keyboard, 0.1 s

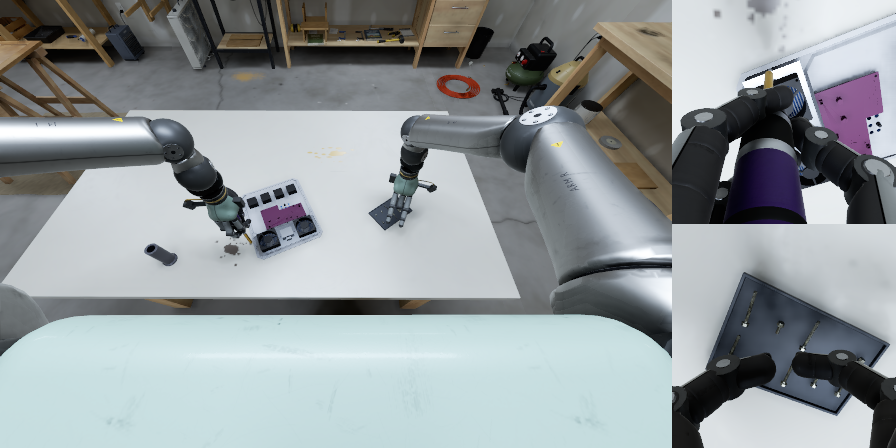R 245 695 483, 7 99 -11, -39 -7 -92, 10, tips 0 -14 129, 23 103 129, 0 13 131, -23 102 129. L -289 587 338, 2 100 5, 1 -5 100, 24, tips 0 11 144, 23 -3 147, 0 -31 146, -23 7 141. Base. Head 0 60. Camera 749, 0 87 49, 100 0 0

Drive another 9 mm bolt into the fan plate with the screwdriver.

R> f5 L> d2 f3 x15
